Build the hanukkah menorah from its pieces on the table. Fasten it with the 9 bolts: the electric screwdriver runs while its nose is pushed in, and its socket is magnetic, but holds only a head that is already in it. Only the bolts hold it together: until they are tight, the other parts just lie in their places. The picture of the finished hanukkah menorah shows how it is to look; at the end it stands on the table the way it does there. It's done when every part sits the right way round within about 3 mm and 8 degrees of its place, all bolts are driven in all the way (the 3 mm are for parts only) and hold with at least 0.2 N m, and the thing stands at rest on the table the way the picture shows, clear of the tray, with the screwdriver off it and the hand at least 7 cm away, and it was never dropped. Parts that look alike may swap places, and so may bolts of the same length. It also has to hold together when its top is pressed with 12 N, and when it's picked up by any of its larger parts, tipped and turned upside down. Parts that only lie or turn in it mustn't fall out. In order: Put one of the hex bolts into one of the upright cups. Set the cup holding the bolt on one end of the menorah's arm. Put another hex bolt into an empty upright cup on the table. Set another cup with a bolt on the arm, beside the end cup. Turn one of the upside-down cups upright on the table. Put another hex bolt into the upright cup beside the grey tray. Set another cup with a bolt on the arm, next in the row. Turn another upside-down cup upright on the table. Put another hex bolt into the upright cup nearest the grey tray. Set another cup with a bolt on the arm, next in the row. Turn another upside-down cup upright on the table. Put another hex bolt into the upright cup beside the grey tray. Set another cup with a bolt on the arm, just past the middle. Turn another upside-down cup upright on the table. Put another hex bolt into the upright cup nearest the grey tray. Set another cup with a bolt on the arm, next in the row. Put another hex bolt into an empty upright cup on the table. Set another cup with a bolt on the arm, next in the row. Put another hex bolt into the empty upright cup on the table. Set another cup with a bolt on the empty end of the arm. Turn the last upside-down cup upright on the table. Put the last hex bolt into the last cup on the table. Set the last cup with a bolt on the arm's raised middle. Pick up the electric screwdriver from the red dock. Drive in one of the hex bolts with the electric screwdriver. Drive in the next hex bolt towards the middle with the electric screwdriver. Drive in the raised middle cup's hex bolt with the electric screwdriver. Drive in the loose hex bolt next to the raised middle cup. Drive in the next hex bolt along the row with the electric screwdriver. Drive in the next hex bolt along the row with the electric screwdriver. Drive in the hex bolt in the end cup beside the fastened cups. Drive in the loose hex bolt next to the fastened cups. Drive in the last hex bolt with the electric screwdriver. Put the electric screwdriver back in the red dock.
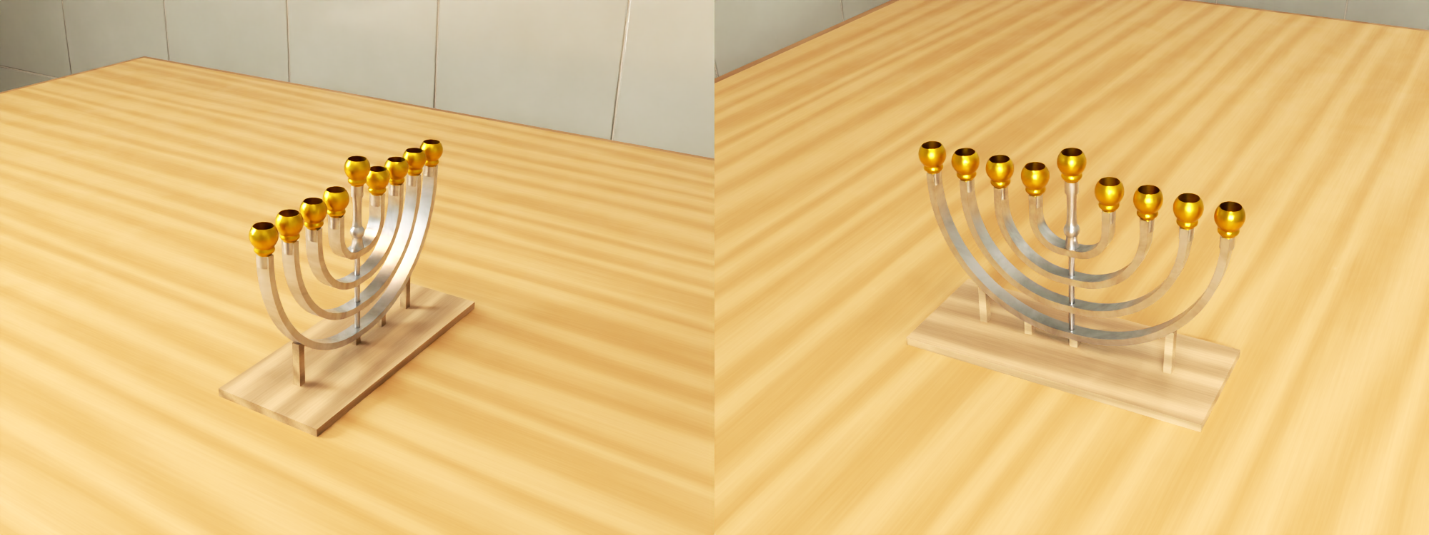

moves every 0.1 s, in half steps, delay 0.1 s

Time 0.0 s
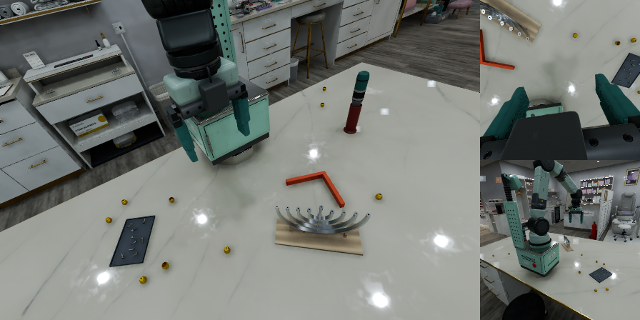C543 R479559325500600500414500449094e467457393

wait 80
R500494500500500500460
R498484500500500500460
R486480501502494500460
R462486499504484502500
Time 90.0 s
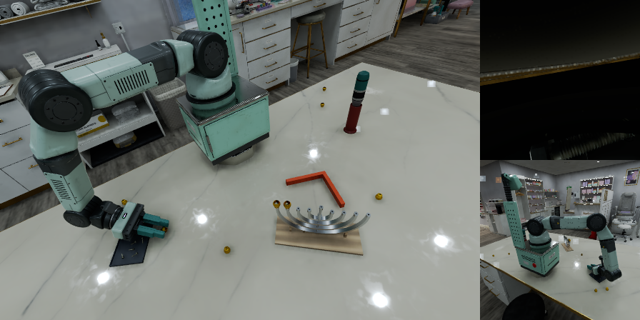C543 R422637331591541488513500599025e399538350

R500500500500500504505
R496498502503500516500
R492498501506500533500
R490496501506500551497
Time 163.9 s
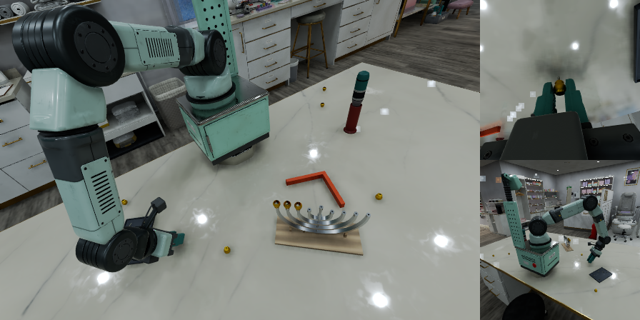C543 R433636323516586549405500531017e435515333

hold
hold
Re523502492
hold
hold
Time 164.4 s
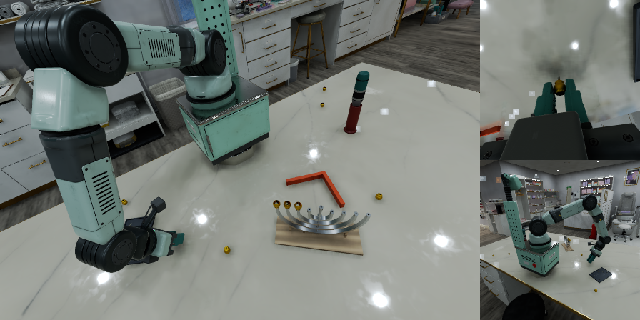C543 R433636323516585549405500531017e437515333

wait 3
R500498500
R502486500500498500500
R508472499496494502500
R528454498488486503500
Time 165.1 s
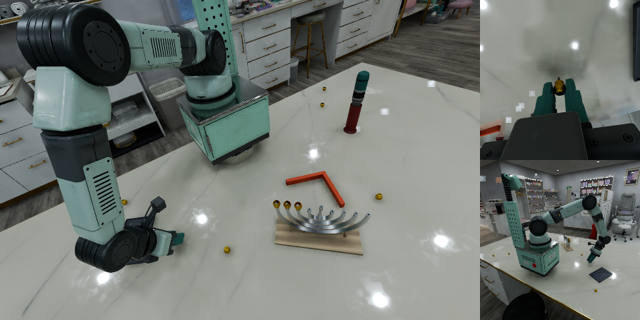C543 R433634323516586549405500530017e439512333

R548442498480476504500
R564438499474466504500
R578438500470458504500
R588438501470454502500
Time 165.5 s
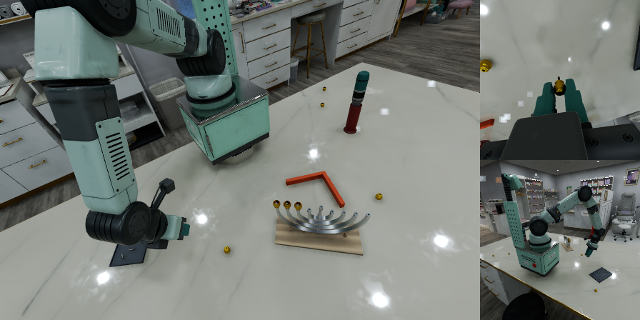C543 R442624323506592539401500515017e448498338

R590440503476454500500
R594442501482452499500
R594448501488452497500
R594452499494452498500
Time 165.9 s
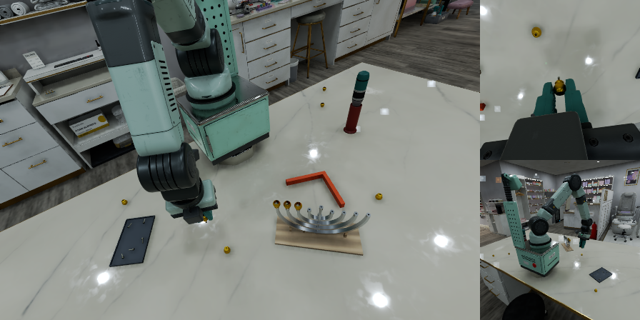C543 R461611323495598521402500480017e462482349

R598456499500450498500
R598464497502448500500
R603470496502446500500
R603480494502448502500
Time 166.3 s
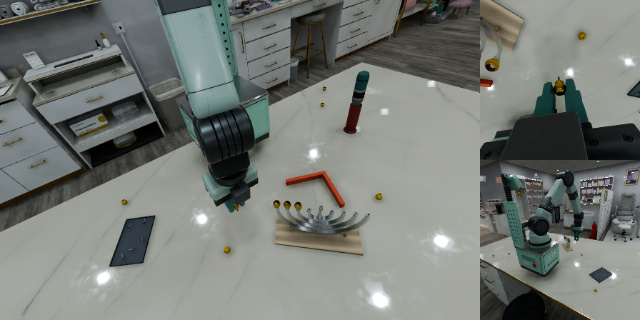C543 R482602323489598516416500446017e473476356

R603486494506448504500
R603494496511448513500
R595500495513450519500
R591506495514454525500
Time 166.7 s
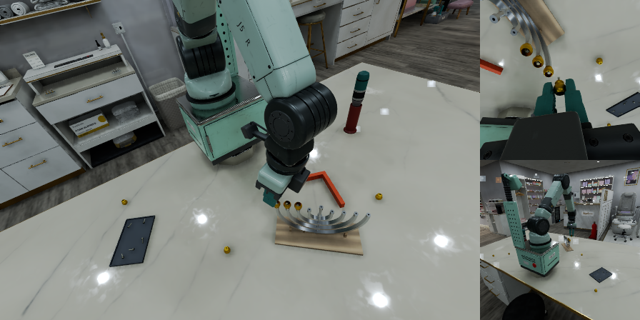C543 R503598321479597515443500418017e485479356

R587508496514458529500
R572512497510466527500
R556514498506472523500
R532516498503482514500
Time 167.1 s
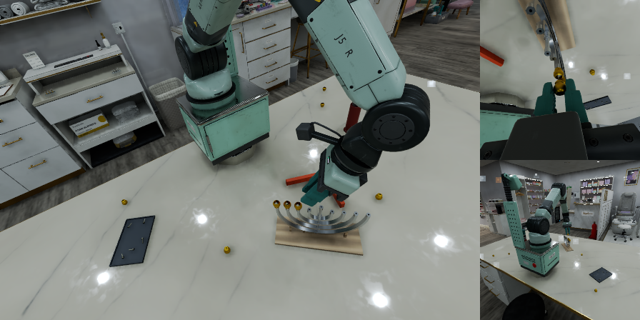C543 R521600321457589514470500405017e503491353

R516514501501490508500
R506508500
hold
hold
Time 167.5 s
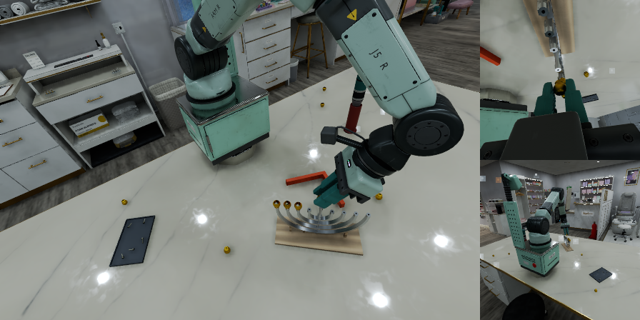C543 R526603321449585511479500402017e509497352

hold
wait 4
R496502500
R488504501
R480508503
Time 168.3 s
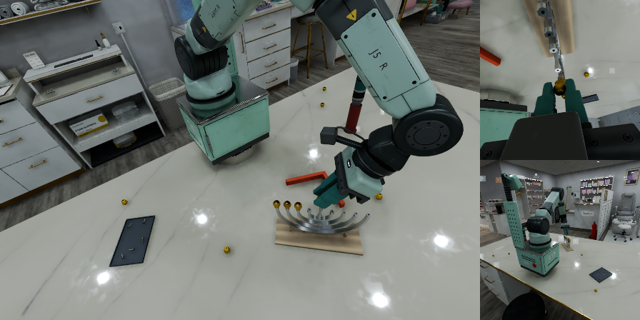C543 R525603320449585511479500402017e509497352

R476514504
R480518504
R486520503
R494520502
